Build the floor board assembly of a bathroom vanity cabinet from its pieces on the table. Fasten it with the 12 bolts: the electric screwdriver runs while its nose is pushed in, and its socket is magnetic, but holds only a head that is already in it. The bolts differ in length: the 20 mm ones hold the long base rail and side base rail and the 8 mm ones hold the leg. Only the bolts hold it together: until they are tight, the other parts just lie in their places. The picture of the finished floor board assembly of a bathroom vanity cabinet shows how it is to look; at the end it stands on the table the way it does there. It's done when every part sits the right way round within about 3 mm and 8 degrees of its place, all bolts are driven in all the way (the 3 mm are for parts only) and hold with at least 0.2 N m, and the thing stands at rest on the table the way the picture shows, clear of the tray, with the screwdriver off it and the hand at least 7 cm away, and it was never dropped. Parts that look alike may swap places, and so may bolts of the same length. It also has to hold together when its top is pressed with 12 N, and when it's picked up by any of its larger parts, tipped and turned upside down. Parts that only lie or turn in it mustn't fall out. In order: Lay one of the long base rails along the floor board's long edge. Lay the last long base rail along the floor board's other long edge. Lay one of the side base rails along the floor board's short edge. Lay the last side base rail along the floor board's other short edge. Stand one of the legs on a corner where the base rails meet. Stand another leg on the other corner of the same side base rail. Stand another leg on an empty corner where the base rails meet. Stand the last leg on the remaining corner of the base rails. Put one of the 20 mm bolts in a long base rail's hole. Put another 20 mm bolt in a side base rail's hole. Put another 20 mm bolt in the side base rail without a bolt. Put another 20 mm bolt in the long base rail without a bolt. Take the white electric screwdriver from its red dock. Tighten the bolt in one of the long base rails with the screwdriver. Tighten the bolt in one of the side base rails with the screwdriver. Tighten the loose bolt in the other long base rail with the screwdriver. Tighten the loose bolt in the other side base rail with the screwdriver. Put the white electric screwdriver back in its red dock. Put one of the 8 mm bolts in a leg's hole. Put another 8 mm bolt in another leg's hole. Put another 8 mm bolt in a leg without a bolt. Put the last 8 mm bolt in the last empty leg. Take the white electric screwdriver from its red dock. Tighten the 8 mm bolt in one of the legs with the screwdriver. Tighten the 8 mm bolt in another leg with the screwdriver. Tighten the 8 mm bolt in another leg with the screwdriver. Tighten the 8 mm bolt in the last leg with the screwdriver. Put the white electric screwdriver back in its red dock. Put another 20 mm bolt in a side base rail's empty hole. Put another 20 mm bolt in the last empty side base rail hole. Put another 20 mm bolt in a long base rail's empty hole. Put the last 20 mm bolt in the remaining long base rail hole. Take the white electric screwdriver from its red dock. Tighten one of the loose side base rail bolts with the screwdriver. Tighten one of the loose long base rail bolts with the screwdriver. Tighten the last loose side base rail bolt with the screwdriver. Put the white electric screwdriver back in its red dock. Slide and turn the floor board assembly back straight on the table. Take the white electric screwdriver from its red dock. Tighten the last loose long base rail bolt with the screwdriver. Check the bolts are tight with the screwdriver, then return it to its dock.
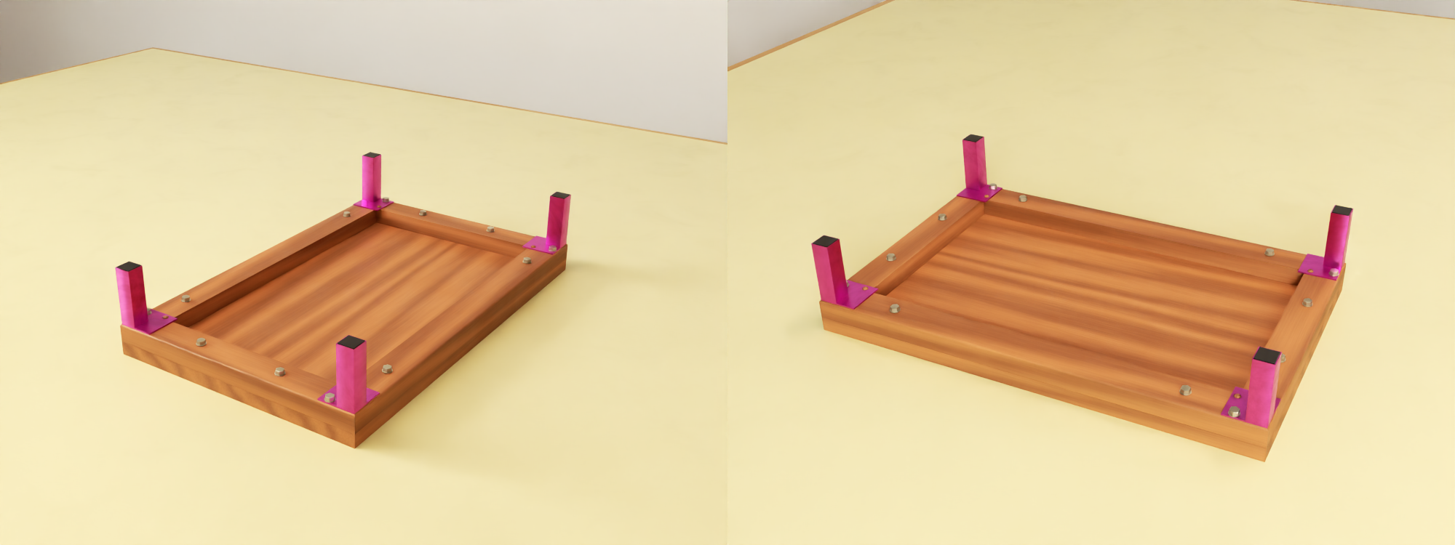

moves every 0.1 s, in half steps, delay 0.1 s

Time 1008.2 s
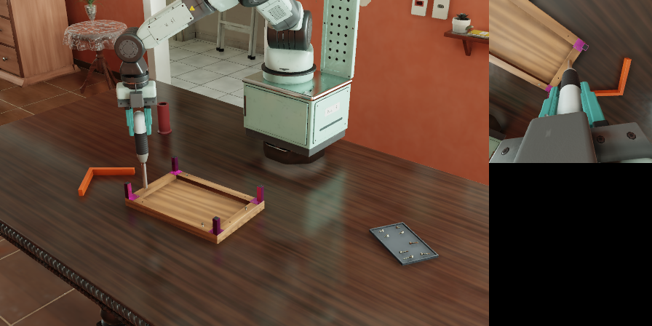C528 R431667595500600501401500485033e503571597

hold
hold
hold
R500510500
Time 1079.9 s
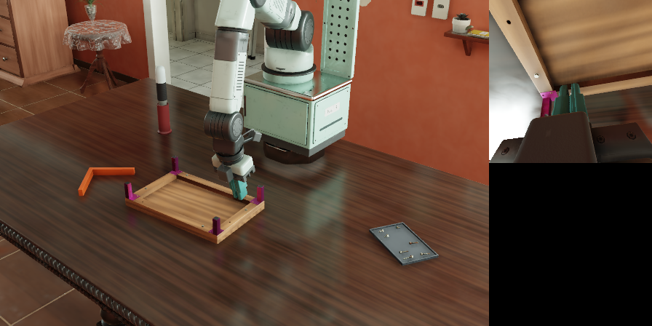C528 R496706580517596523419500559005e498575597

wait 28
R502500501
R502500504
R504500505
R503502507
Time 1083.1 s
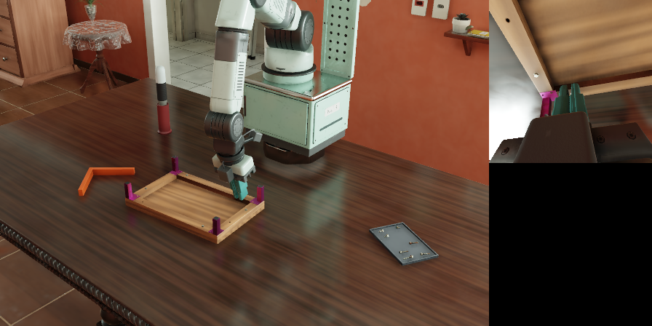C528 R496706581517596523419500559005e498575597

R506502506501500498500
R506502506
hold
R502500501
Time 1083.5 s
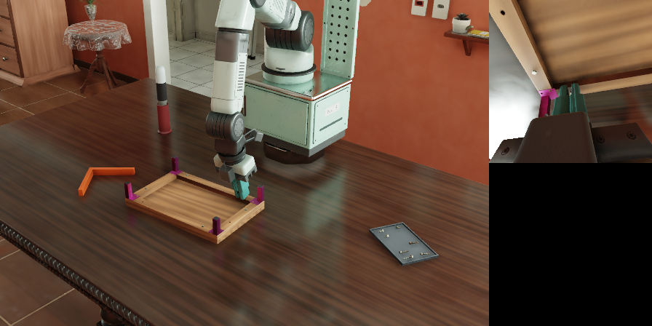C528 R497706582517596524419500559005e498575597

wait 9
R501500503
R501500503497504501500
hold
hold
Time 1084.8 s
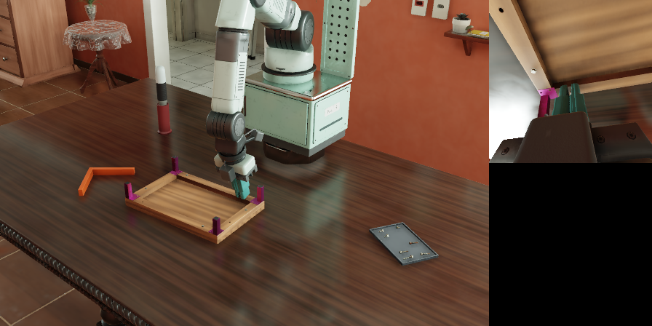C528 R497706582517596523419500559005e498574597

hold
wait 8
R500502500
hold
R500502500
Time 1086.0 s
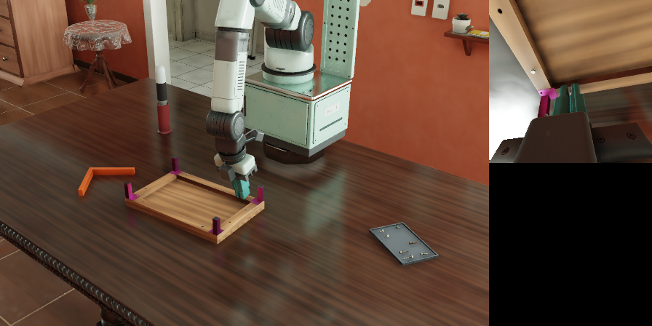C528 R497706582517596522420501560005e498574598

R500502500
hold
R500502500
hold
R500502500
R500502500
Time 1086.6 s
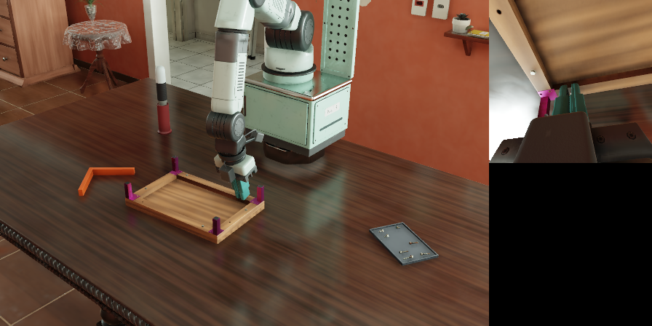C528 R497707582517596522420501560005e498575597

hold
R500502500
R502504501
hold
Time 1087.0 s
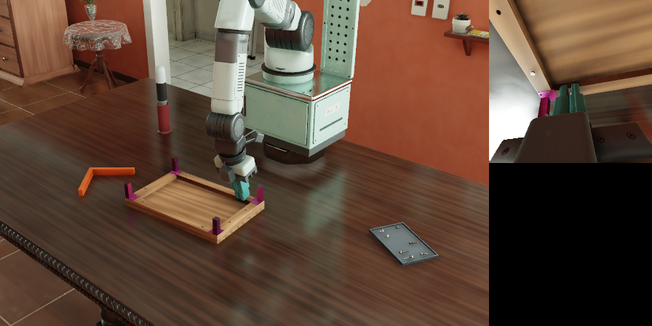C528 R497707582517596522420501560005e498575597

hold
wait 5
R501502503500500500514
R501502503500500500506
hold
